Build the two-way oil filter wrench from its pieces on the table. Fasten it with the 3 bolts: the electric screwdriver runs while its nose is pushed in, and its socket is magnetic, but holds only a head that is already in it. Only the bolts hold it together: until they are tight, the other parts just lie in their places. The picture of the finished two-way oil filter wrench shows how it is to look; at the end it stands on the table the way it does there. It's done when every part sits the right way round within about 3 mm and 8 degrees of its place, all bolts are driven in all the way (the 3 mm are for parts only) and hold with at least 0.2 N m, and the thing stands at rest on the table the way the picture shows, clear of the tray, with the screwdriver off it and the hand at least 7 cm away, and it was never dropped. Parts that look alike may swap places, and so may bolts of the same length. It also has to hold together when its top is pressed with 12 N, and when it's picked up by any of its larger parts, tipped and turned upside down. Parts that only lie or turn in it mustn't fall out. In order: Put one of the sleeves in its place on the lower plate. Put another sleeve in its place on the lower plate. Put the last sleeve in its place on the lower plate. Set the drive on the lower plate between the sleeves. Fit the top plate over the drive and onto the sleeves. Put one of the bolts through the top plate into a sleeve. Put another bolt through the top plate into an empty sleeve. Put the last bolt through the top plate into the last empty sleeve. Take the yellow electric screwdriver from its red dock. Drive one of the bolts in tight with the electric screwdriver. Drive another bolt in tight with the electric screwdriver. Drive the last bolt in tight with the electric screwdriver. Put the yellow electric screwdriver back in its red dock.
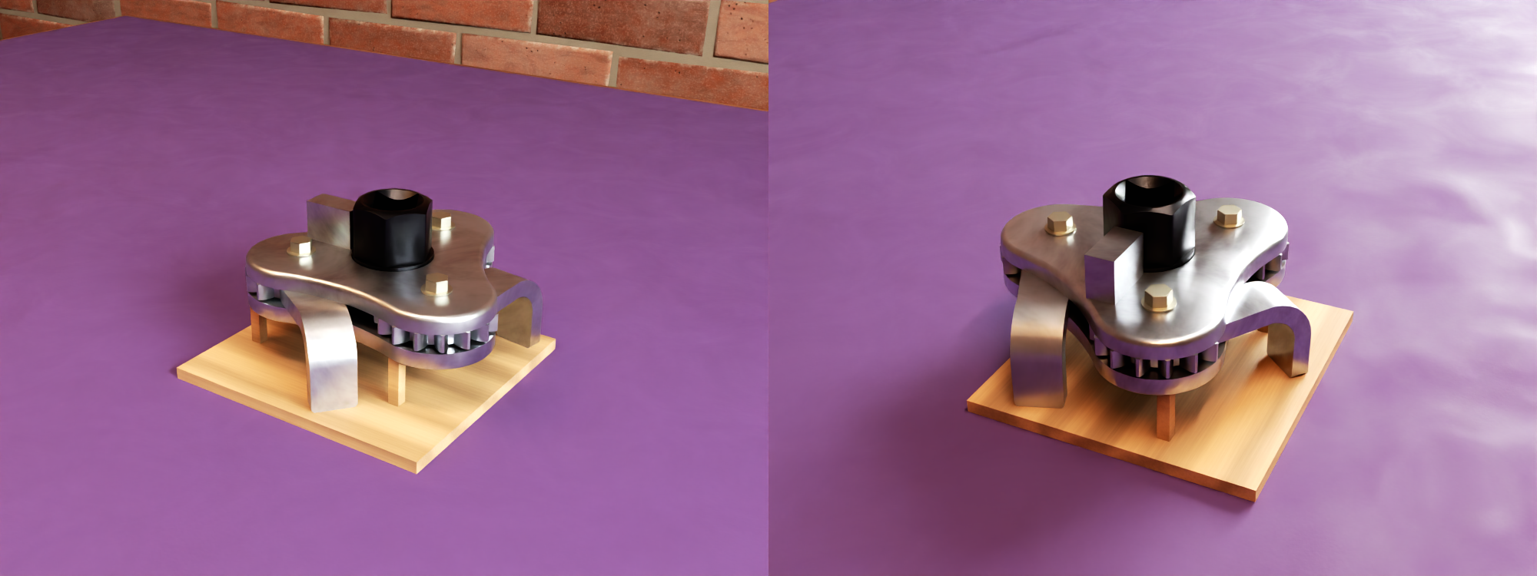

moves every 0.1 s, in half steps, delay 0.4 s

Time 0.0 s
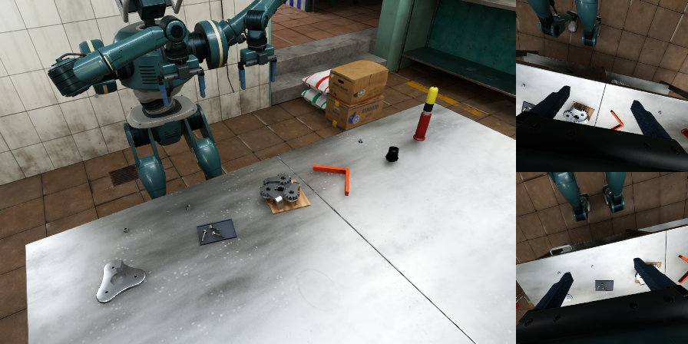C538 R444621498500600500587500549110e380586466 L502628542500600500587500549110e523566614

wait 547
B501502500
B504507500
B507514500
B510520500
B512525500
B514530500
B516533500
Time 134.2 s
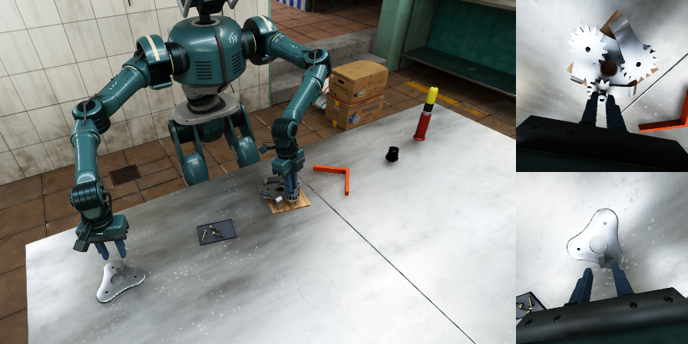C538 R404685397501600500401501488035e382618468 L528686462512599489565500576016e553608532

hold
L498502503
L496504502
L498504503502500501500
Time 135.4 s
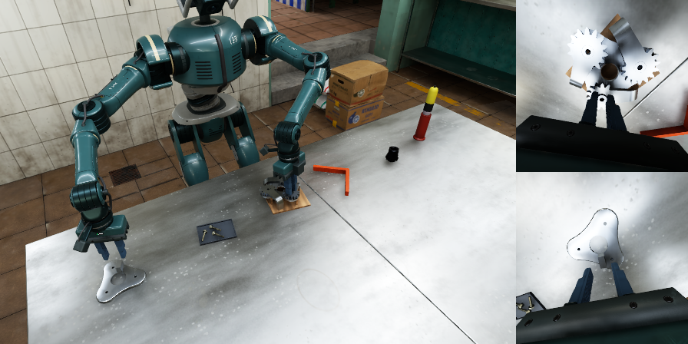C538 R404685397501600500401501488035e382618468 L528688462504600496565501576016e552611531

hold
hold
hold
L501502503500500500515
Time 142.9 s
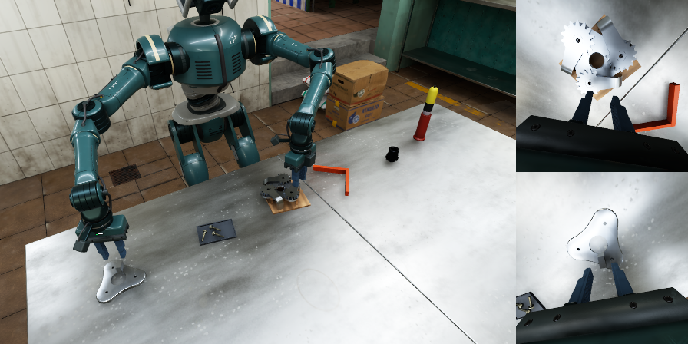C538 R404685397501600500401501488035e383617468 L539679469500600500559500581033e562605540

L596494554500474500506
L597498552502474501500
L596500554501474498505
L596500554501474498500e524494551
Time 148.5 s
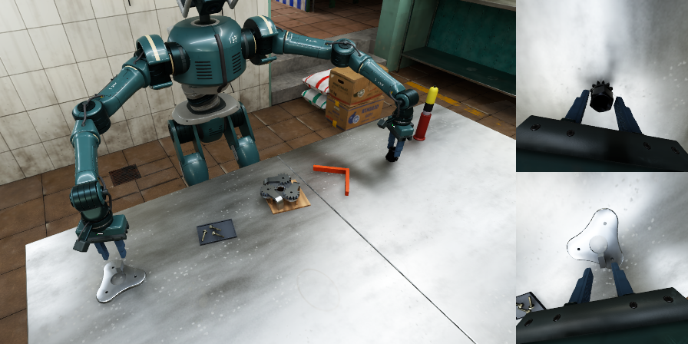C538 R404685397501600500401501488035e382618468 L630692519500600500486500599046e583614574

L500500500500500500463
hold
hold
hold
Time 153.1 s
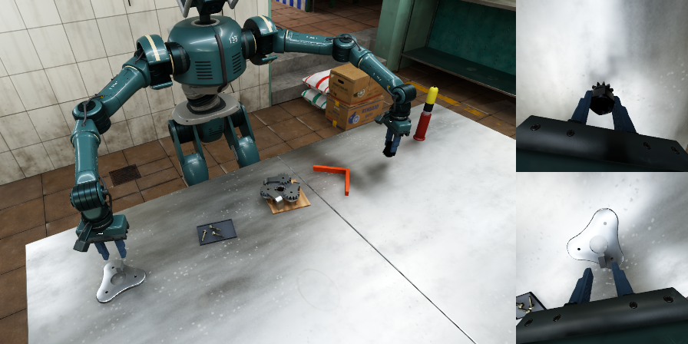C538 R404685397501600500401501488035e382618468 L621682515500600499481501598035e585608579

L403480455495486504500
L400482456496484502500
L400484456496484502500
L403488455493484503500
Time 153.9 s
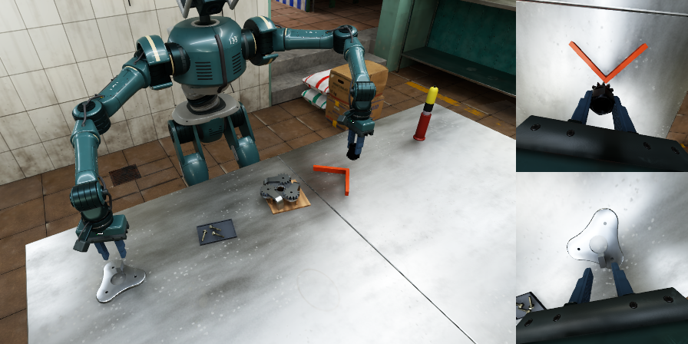C538 R404685397500600500401501488035e382618468 L581674498499600492461507592035e583601575

L402494457495486504500
L402498457495484504500
L400500456495484504500
L399504457496486502500e460496437
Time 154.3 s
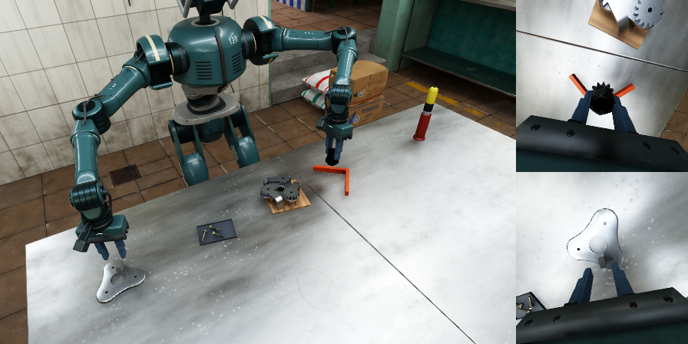C538 R404685397501600500401501488035e383617468 L560672488498599489450508586035e580600565

L404504458496488502500
L406508457496488502500
L413514461496490502500
L436520471498492503500
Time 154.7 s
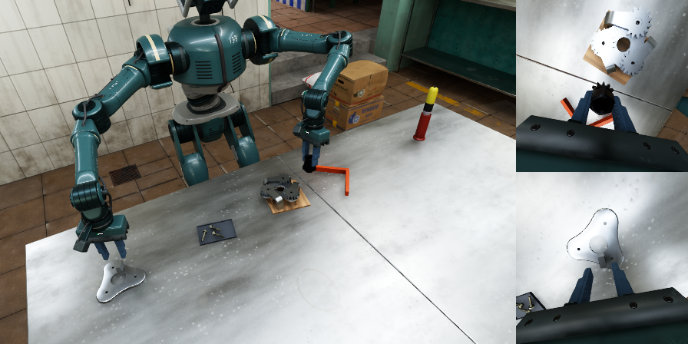C538 R404685397500600500401501488035e383618468 L539673479497599486440509580035e573600552

L461524483
L484518492499498502500
hold
L500498500
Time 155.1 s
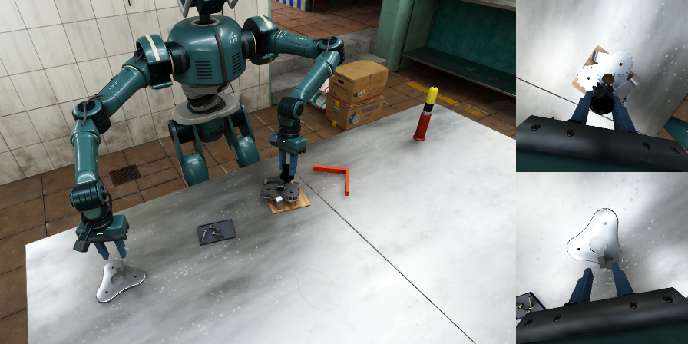C538 R404685397501600500401501488035e383618468 L522676471497599484435510575035e563602541

hold
hold
hold
hold
hold
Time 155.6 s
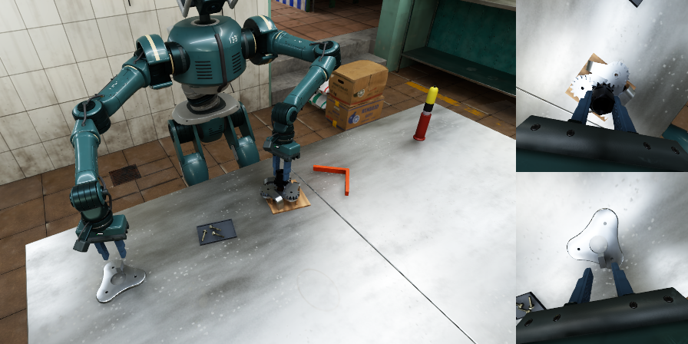C538 R404685397501600500401501488035e383618468 L520679470496599484434510574035e562604539

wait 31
L500502500
L500508500
L500512500
L498512499
L497510501
L499508502
hold
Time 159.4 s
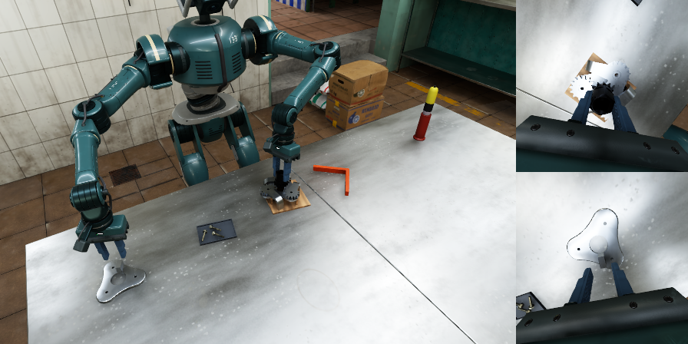C538 R404685397501600500401501488035e383618468 L520680470496599484434510574035e562604539

L502500504
L501498506
L501498506
L500498504
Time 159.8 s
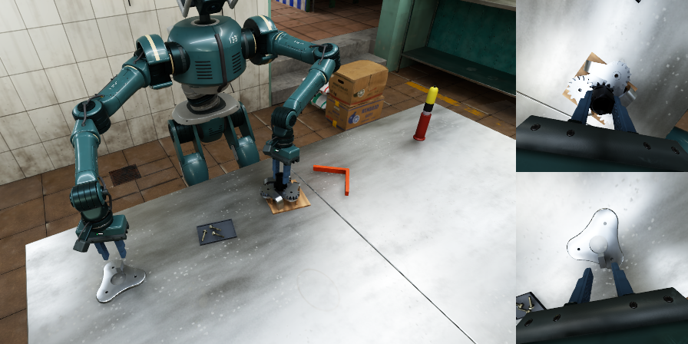C538 R404685397501600500401501488035e383618468 L519682470496599484434510574035e562606539

L500498504
L500500504501500491500
L497500505503498481500
L495502504509498475500
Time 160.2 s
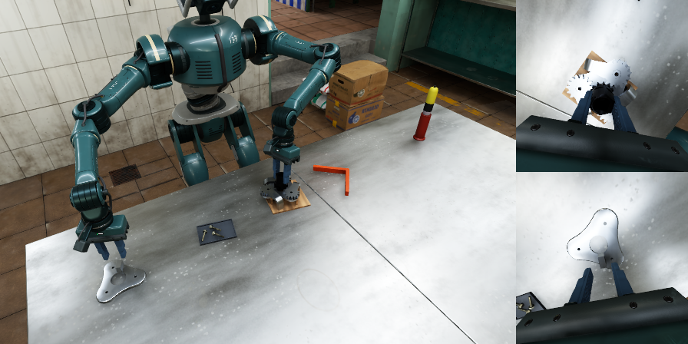C538 R404685397501600500401501488035e383618468 L520682471496598483434510574035e562605540

L496502502517498477500
L497502501517498487500
L497502501513498499500
L497500501509500508500
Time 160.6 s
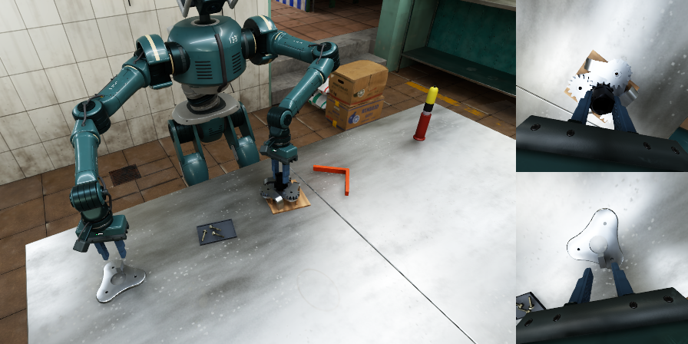C538 R404685397501600500401501488035e382618468 L519683471507598484435516574035e558603536

L498500499510500511500
L498502499509500513500
L498502499509500513500
L500504500507502511500
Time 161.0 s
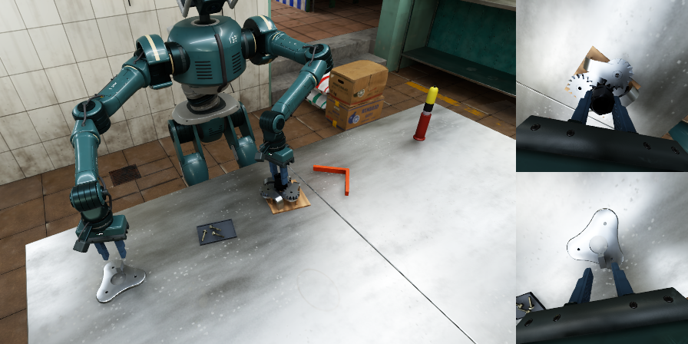C538 R404685397500600500401501488035e383618468 L519683471510599493435512575035e554604533

L500504500505502508500
L502504501502502504500
L502504501
L502504501
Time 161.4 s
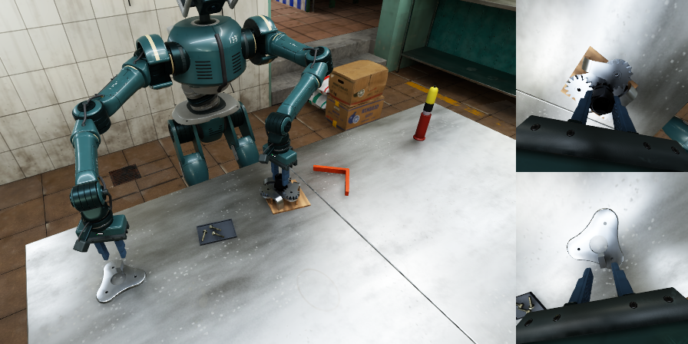C538 R404685397501600500401501488035e383618468 L519683470502600499435502576035e554607533

L501504503
L501504503
hold
hold
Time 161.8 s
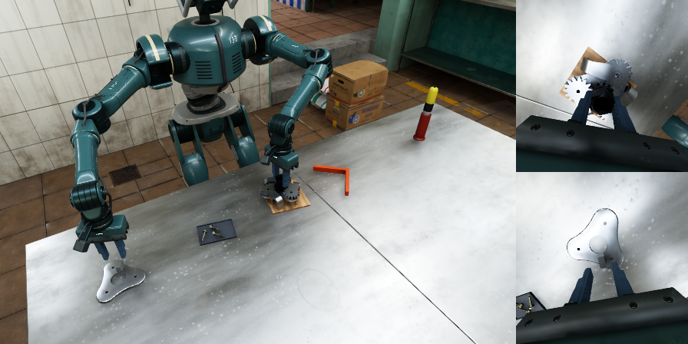C538 R404685397501600500401501488035e382618468 L519684470500600500435500576035e554608533

hold
hold
L502506501503500499514
L502506501503500499511
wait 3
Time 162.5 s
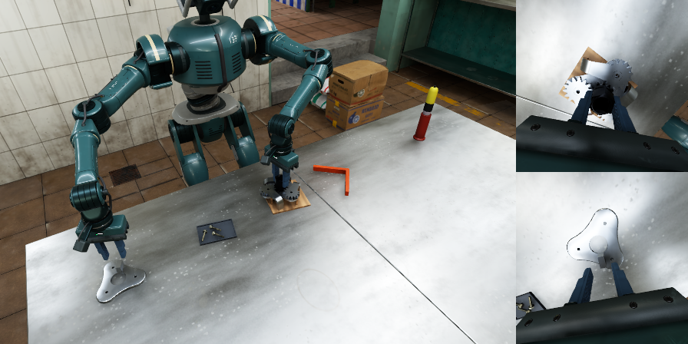C538 R404685397501600500401501488035e383618468 L519685470501600500435500576036e554608533

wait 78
R500506500
R500520500
R500532500498500499500
R501538498
R498536499498502499488
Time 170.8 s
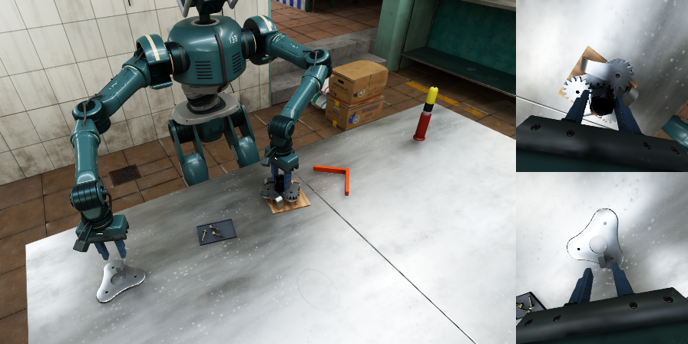C538 R404685397501600500401501488035e383618468 L520685470501600501435500576046e554608533

R500534500
R500528500500500500500
R501524498
R501514498
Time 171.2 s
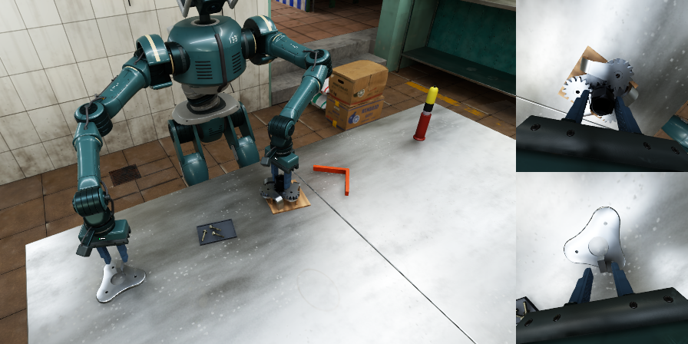C538 R404691397501600500401501488035e384621468 L520685470501600501435500576046e554608533

R500506500
hold
R500500500500500500478
hold
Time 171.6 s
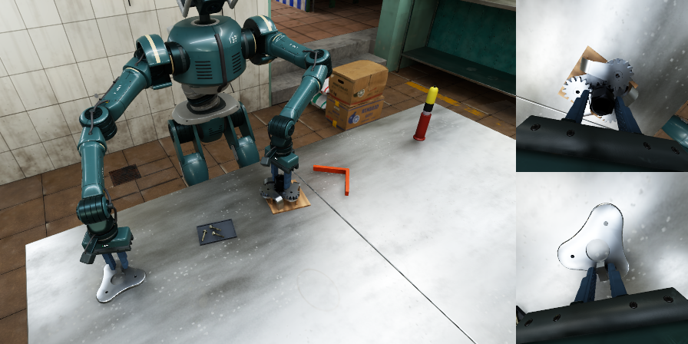C538 R404697397501600500401501488023e387623468 L520685470501600501435500576046e554608533

hold
hold
R500500500
hold
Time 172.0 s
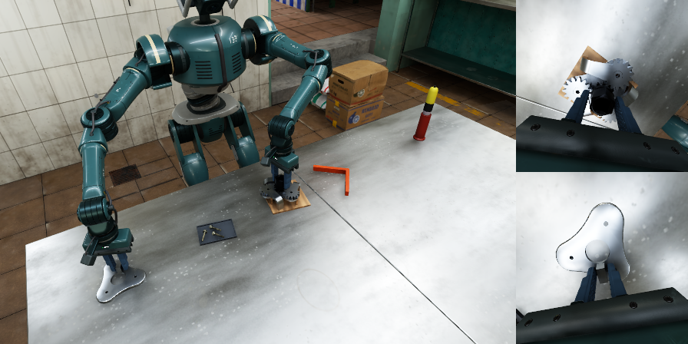C538 R404697397501600500401501488014e387623468 L520685470501600501435500576046e554608533

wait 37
R500490500 L499490502
R502472501501496498500 L497474501
R516448508500482500500 L512458510
R539424520497464501500 L538452529e539462532
R564422533497450501500e464470508 L563460547
R580434541498440499500 L577474558e566474563
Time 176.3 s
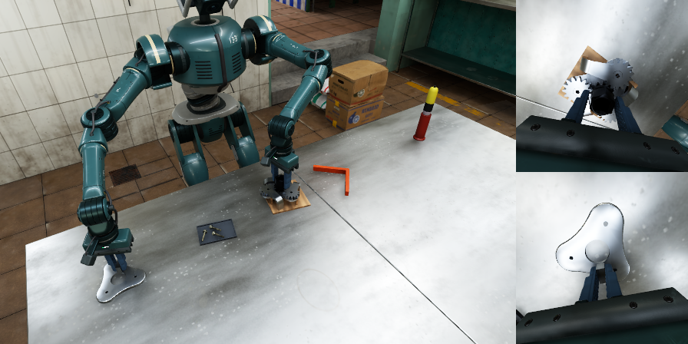C538 R403697397501600500401501488013e386623468 L519684470501600501435500576046e554607533

R587454546498436499500 L585490564
R588456544499434497500 L589490561
R584468546500434500500 L588500567500500500500
R583472545498434499500 L589498566
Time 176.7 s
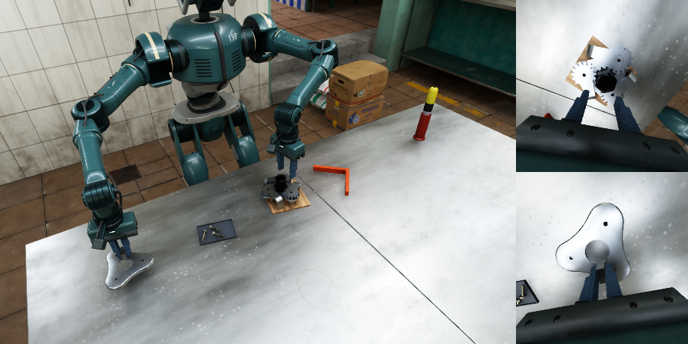C538 R413684402500600500408500461013e380617469 L528676477501600500435500576046e565601542

R581474544498432499500 L590500567
R579474543498434499500 L588502567
R580478541501434498500 L586506566
R576480541501436498500 L584506565
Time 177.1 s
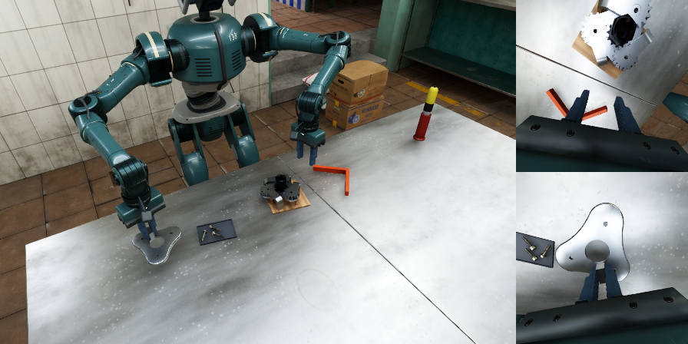C538 R430677412500600501436500423013e382614468 L546674490501600500435500576046e577599559

R576482541499434497500 L586506566
R574482540498434499500 L589508566
R576486541500434500500 L590510564
R576486541501434498500 L590512564
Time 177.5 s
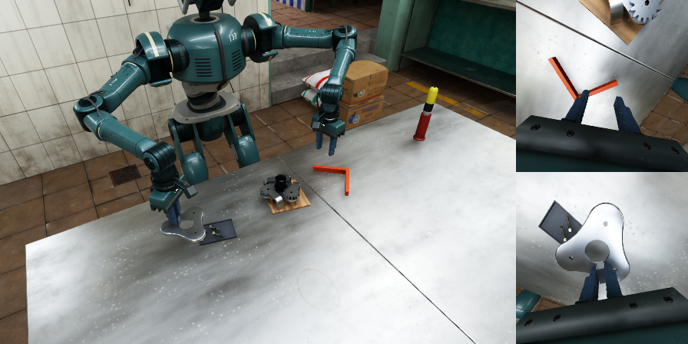C538 R447673421500600501480501402013e388613466 L565675504501600500435500576046e584600576

R575488543499434497500 L585514564
R575486543499436497500 L580514560
R576488544501434498500 L568512550
R576488544501436498500 L549510536
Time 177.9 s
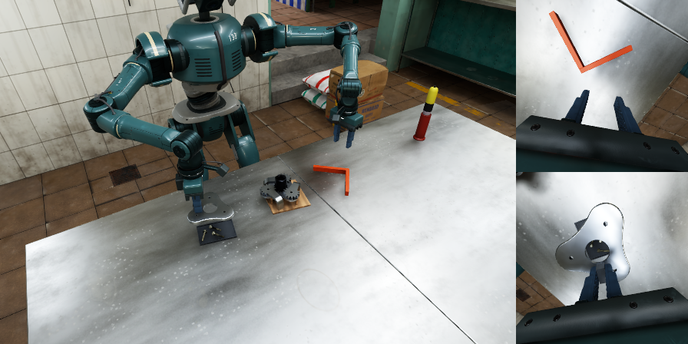C538 R462670429499600501527501404013e397613464 L583677517500600500435500576046e586602591

R578490545501436498500 L527506522
R583490545501434498500 L511502509
R587492546501434498500
R588492548501434498500
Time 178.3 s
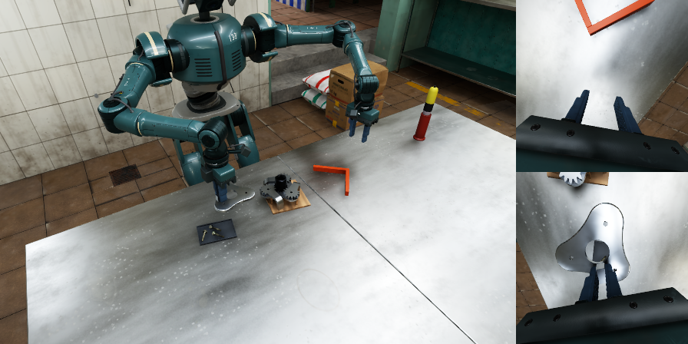C538 R478669438499600500569501427013e409613463 L598679529500600500435500576046e587603600

R589494550501434498500
R594496553501434498500
R594502553501438498500
R590508552500444500500
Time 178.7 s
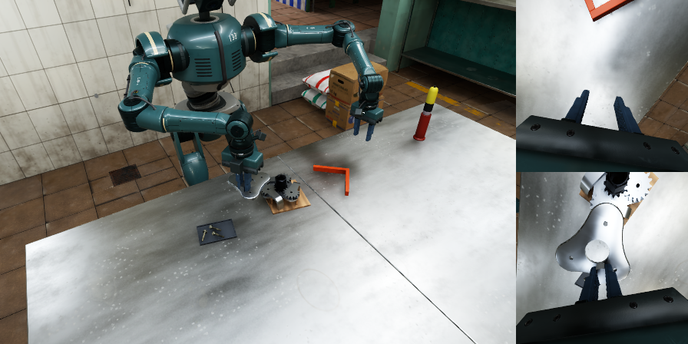C538 R495668447500600500594500467013e424612465 L601680530500600500435500576046e586603601

R569516541500458500500
R537526524501476498500
R512526508503490499500
hold
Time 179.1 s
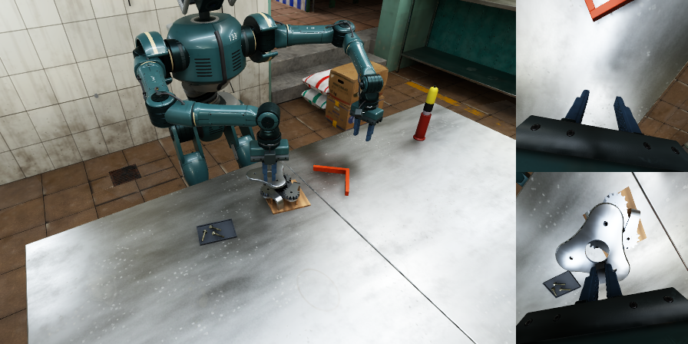C538 R514668458500600500599500513013e442612471 L601680530501600500435500576046e587603601

hold
hold
hold
hold
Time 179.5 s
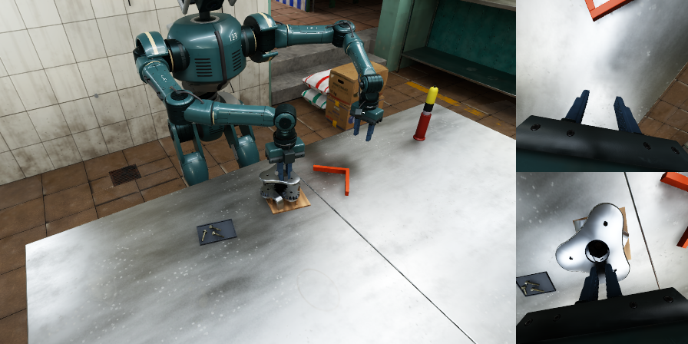C538 R522674462500600501596500529013e448614474 L601680530501600500435500576046e586603601

hold
R499496502501500503500
hold
hold
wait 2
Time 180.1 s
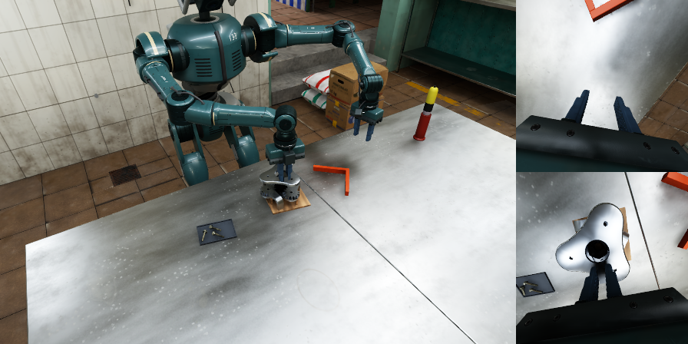C538 R522674462500600501596500529013e448614474 L601680530501600500435500576046e587603601

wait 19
R500496500
R500504500
R500512500
R500516500
R500514500
R500516500
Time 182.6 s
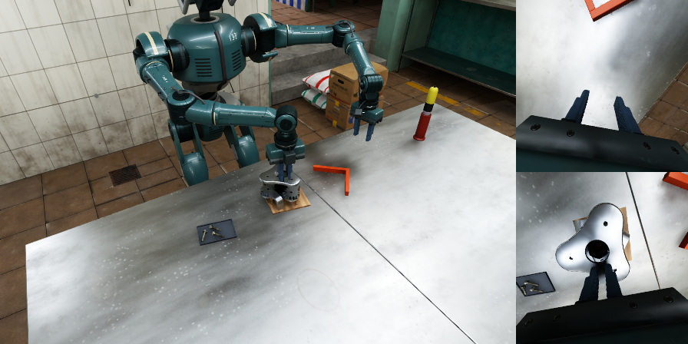C538 R522674462499600500596501529013e448614474 L601680530501600500435500576046e587603601

R500520500
R502520501
R502520501
R502516501500500500500
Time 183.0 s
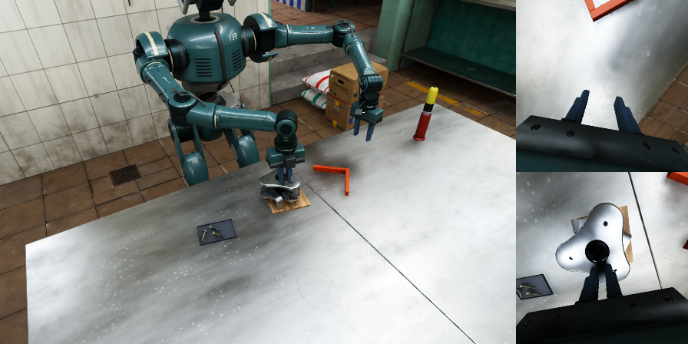C538 R522678462499600500596501529013e449616475 L601680530501600500435500576046e586603601

R500514500
R500510500
R500508500
hold
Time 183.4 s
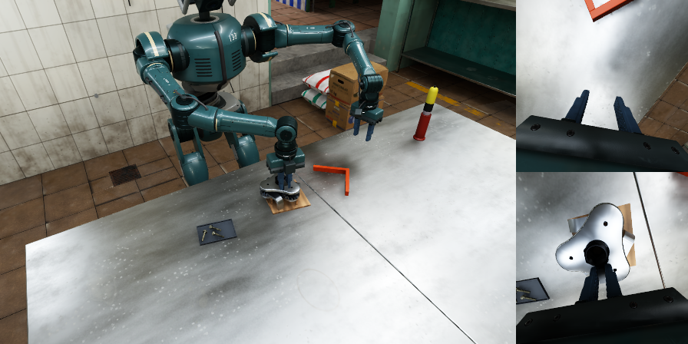C538 R522683462499600500596501529013e449619476 L601680530501600500435500576046e586603601

hold
hold
hold
hold
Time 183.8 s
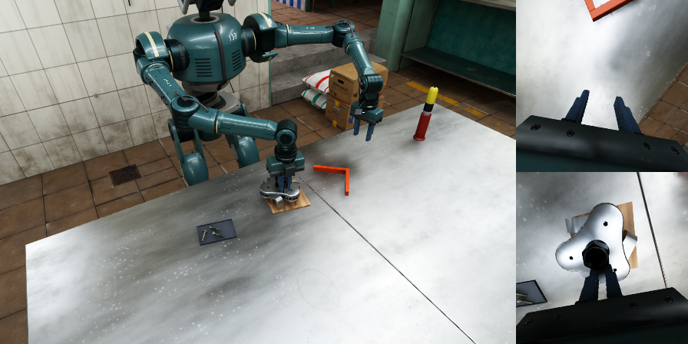C538 R522685462499600500596501529013e449620476 L601680530501600500435500576046e586603601

R500502500500500500514
R500502500500500500512
hold
hold
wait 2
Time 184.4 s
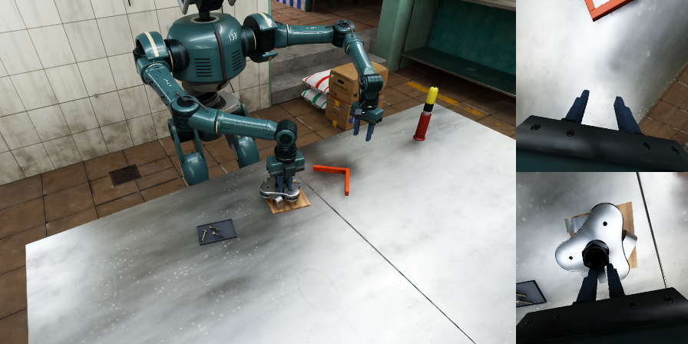C538 R522685462499600500596501529025e449620476 L601680530501600500435500576046e586603601

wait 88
R500496500
R500480500
R495466497497508501500
R480464490493530500500
R464470482488550500496
R454482476487562499500
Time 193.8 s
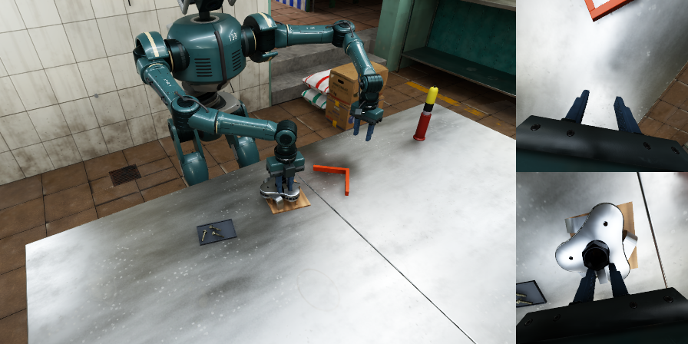C538 R522685462499600500596501529025e449619476 L601680530501600500435500576046e586603601

R454492476488564497500
R456498477489564495500
R457500478487564494500
R459502479485566493500
